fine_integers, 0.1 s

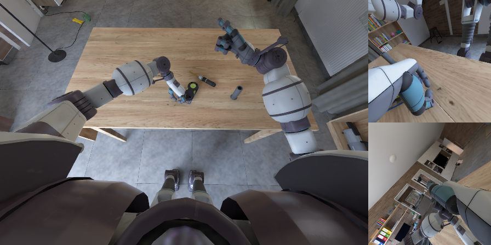R 557 -82 1162, -42 90 6, 91 42 4, 0, tips 71 123 96, 33 57 70, 7 55 66. L 545 72 775, -12 5 -99, 40 92 -1, 0, tips 24 -43 133, 27 -73 135, 8 -54 93. Base. Camera 108 3 1504, 36 2 -93, 6 -100 0
55717,-8237,116157,-8254,-13485,-9304,0,7087,12265,9607,3275,5706,7028,693,5456,6620,54535,7238,77452,-6167,-29466,-316,0,2398,-4342,13343,2683,-7291,13507,815,-5420,9315,0,0,0

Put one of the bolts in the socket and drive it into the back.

55706,-8250,116159,-8256,-13483,-9302,0,7091,12279,9620,3271,5832,6913,692,5623,6528,53648,7809,77061,-6361,-29426,-330,41,2409,-4418,13320,2648,-7363,13575,840,-5455,9365,-3,0,1
